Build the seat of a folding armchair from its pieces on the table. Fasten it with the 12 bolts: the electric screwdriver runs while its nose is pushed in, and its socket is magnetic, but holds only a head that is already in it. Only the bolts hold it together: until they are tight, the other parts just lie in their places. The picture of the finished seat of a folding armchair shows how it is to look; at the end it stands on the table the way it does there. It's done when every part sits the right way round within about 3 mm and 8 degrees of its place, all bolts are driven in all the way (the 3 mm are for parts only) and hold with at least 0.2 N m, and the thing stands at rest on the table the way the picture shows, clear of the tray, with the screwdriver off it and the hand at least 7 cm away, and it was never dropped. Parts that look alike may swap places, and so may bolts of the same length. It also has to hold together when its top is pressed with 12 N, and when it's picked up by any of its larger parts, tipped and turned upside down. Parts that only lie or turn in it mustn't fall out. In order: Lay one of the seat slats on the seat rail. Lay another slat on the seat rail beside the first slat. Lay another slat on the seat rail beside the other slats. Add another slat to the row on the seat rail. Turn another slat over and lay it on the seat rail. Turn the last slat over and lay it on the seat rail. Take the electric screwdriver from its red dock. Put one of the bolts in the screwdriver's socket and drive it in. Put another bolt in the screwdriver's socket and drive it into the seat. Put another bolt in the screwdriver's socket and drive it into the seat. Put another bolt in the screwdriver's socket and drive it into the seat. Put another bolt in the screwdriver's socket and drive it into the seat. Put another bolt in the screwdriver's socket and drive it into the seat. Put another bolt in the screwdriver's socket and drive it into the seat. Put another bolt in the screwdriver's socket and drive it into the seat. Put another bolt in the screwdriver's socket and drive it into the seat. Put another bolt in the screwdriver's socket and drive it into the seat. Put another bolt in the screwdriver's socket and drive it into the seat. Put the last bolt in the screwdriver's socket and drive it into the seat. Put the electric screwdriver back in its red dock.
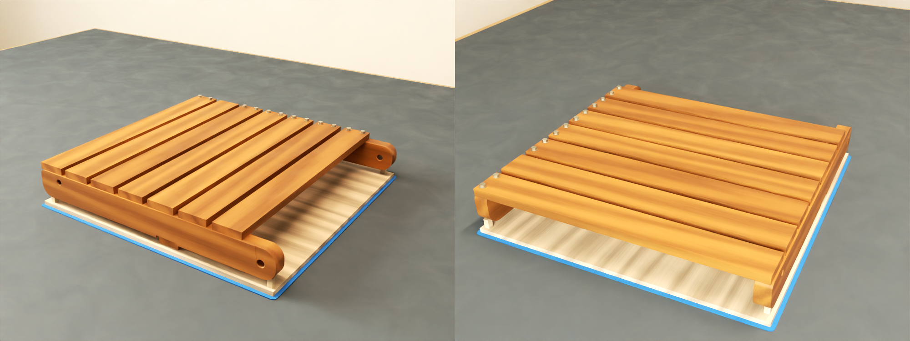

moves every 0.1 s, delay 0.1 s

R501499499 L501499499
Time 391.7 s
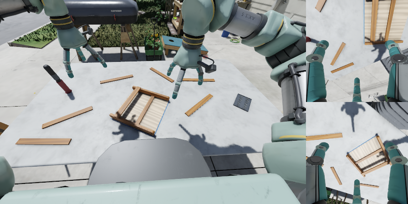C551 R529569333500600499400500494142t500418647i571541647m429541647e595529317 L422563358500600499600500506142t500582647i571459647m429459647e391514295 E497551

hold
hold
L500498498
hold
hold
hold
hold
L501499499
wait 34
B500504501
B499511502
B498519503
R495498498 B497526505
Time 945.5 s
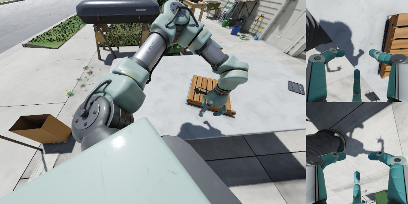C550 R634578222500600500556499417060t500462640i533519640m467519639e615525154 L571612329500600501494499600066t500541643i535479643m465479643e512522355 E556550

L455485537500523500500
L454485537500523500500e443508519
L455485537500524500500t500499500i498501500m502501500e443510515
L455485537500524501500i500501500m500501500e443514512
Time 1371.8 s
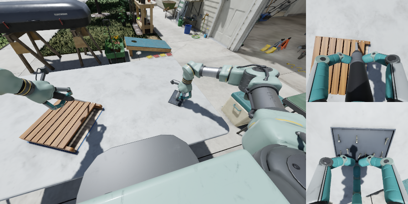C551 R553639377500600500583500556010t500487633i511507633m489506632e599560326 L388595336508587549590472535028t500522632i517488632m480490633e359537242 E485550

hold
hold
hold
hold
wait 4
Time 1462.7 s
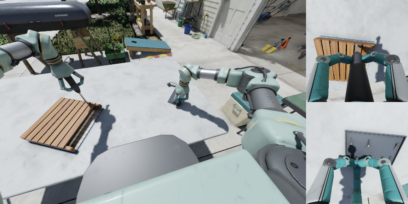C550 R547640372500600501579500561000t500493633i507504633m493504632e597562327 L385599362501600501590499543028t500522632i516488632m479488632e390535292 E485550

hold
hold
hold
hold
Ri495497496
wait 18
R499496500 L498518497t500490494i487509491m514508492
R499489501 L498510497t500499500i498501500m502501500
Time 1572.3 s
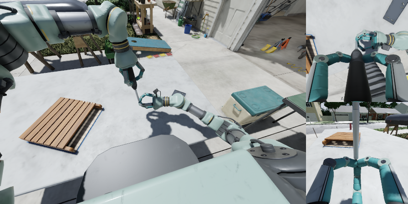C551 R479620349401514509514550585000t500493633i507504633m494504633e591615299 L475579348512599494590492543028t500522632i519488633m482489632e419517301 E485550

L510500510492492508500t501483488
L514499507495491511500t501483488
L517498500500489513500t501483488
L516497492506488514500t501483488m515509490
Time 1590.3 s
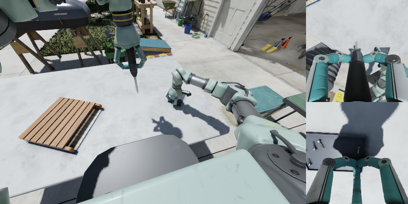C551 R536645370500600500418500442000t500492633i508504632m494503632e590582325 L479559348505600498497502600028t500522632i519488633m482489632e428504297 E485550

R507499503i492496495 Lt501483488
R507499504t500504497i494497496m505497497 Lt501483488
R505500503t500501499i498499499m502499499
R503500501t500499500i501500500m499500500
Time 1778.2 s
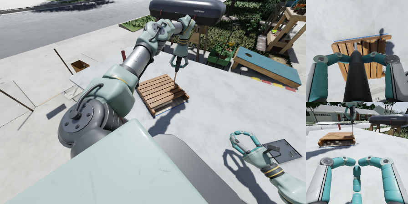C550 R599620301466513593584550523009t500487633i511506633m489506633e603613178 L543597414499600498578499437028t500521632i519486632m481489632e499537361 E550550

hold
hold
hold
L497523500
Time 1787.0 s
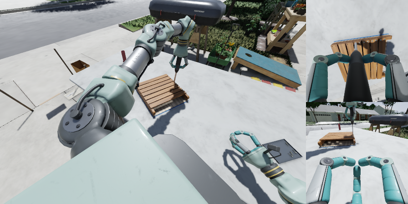C550 R599620301466513593584550523009t500487633i511506633m489506633e603613178 L542598414499600498578499437028t500521632i519486632m481490632e499538362 E550550

L498500500t500497499i495503498m505502498
L497494499t500501500i500499500m500499500
L496492498
L496493497i500500499m500500499
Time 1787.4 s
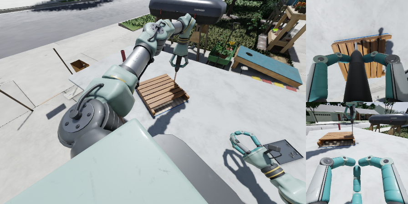C550 R598620299466514593584550523009t500487633i511506633m489506633e602613176 L542596413498600496577499437031t500523633i520485633m480489633e498537360 E550550

L498495497
hold
Lt500498499
Lt500497499i498505498m503501499
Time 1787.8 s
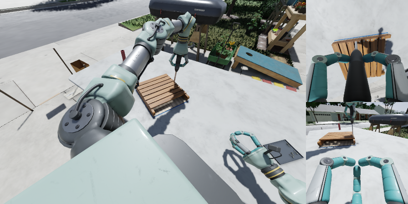C550 R598620299466514593584550523009t500487633i511506633m489506633e602613175 L542595413498600496577499437032t500523633i520485633m480489633e498536360 E550550

Lt500490495i489510492m512507493
L498498497t500485491i480514485m520511486
Lt500482488i478514482m522512482
Lm521512483
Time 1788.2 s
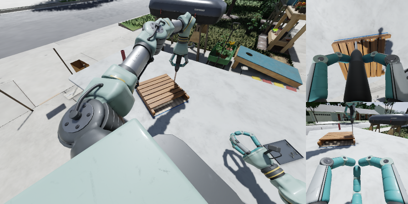C550 R598620299466514593584550523009t500487633i511506633m489506633e602613175 L541596413498600496577499437028t500522632i520487632m482490632e498536360 E550550

L499496497
L499494497
L499487496
L498480496i478514482
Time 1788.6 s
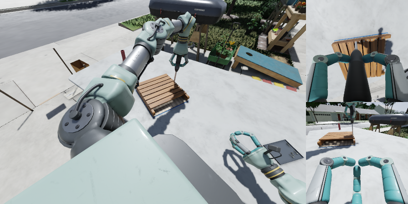C551 R598620299466514593584550523009t500487633i511506633m489506633e602613175 L541595413498600496577499437028t500521632i520487632m482490632e498536359 E550550

L498473496
L498473497
L498481497
L498493496
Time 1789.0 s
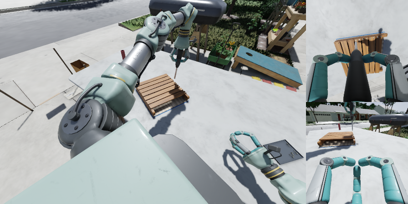C550 R598620299466514593584550523009t500487633i511506633m489506633e602613175 L541586413499600496577499437028t500521632i520487632m482490632e500533358 E550550

L498500496
hold
hold
hold
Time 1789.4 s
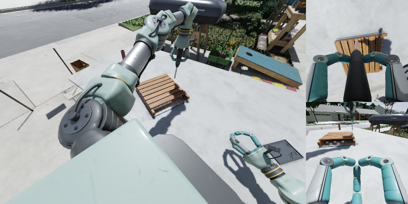C550 R598620299466514593584550523009t500487633i511506633m489506633e602613175 L541586413498600496577499437028t500521632i520487632m482490632e500532358 E550550

hold
Li477513482
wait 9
R499497499
R499488499 L497496491i477513483
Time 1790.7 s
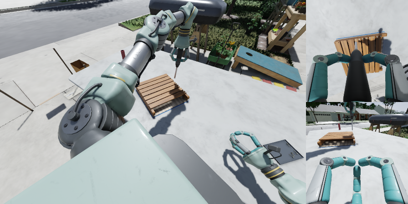C550 R598620299466514593584550523009t500487633i511506633m489506633e602613175 L541586413498600496577499437028t500521632i519486632m482490632e500532358 E550550

R500477499 L495494485
R500463499 L492490475
R499454498 L489488467
R499454498 L486485459501500499500
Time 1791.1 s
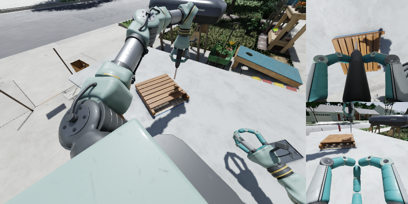C550 R598613299466514593584550523009t500487633i511506633m489506633e605609175 L540585409498600496577499437028t500521632i519486633m482490632e491528360 E550550

R499461498 L483483453m521512484
R500473499 L483481449
R500485499 L483480448500500500500
L483481448500500500500i478513483
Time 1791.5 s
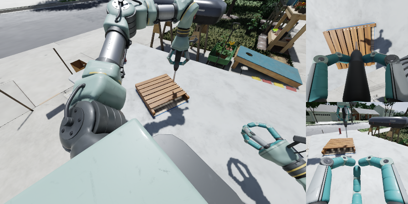C550 R598598299466514593584550523009t500487633i511506633m489506633e612602175 L534579390499600498577499437028t500521632i519486633m481490632e472522361 E550550

L484482448501500500500t500483488
L485483448m521511484
L487482451500500500500
R499499499 L489485459
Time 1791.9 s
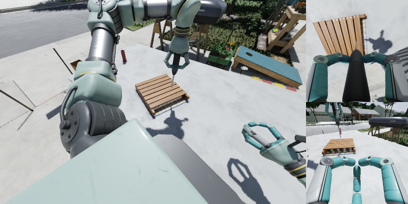C550 R598597299466514593584550523009t500487633i511506633m489506633e612601175 L528573371500600500577500437028t500521632i519486633m481490632e460519360 E550550

L492489471
L496493483t500484489
L498496492
L499497497500500500500
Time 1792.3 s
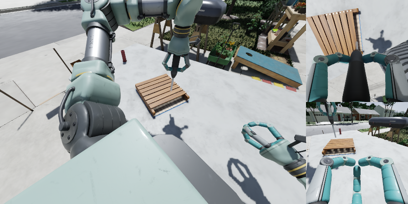C550 R598597299466514593584550523009t500487633i511506633m489506633e612601176 L526570361500600499577500437028t500521632i519486633m482490632e456518359 E550550

hold
hold
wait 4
B501498503
B506490515
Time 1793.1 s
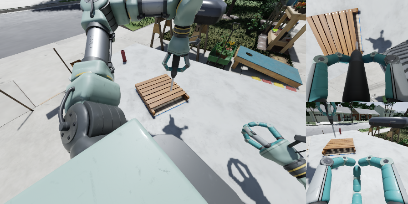C550 R598597299466514593584550523009t500487633i511506633m489506633e612601175 L525570361500600499577500437028t500521632i519486633m482490632e456518359 E550550

B513478532
B519468548
B524462558
B525461560
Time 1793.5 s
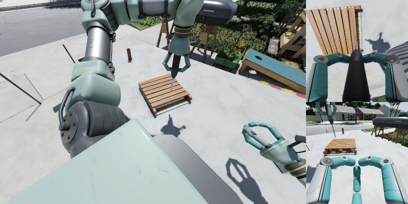C551 R599597299466514593584550523009t500487633i511506633m489506633e614601175 L527570361500600499577500437028t500521632i519486633m482490632e458517359 E550550

B522464554
B516473542
L494498500 B509485524
hold
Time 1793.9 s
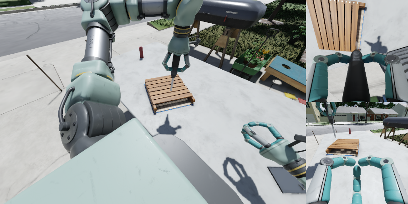C550 R598598300466513593583550523009t500487633i511506633m489506633e610601176 L525570361499600500577501437028t500521632i519486633m482490632e454518360 E550550

hold
hold
hold
Lm521510484
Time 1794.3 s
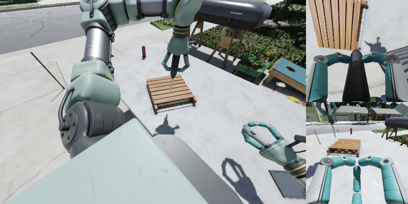C550 R598597299466514593584550523009t500487633i511506633m489506633e613601175 L525570361500600499577500437028t500521632i519486633m482490632e456518359 E550550

hold
hold
hold
hold
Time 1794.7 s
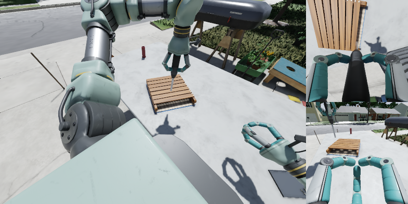C550 R598597299466514593584550523009t500487633i511506633m489506633e612601175 L525570361500600499577500437028t500521632i519486633m482490632e455518359 E550550

hold
hold
hold
hold
hold
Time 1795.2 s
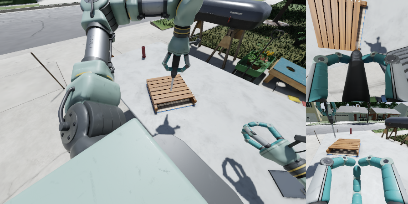C550 R598597299466514593584550523009t500487633i511506633m489506633e612601175 L525570361500600499577500437028t500521632i519486633m482490632e456518359 E550550

hold
E492500
E470500
E439500
E406500
E379500
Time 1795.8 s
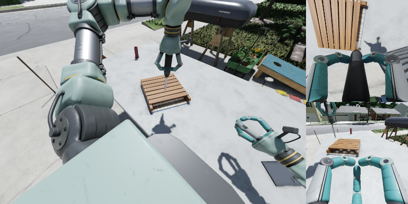C550 R590597309457514589581550532009t500487633i511506633m489506633e617601187 L512570363500600499584500445028t500521632i519486633m482490632e443518354 E544550

E360500
E353500
E357500
E373500
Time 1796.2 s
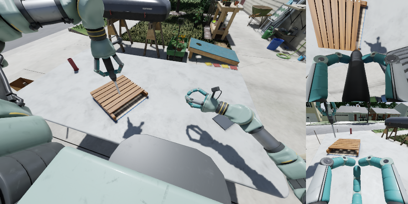C550 R535597345416514553552550570009t500487633i511506633m489506633e623601256 L440570349500600499600500498028t500521632i519486633m482490632e386518305 E512550

E399500
E433500
hold
hold
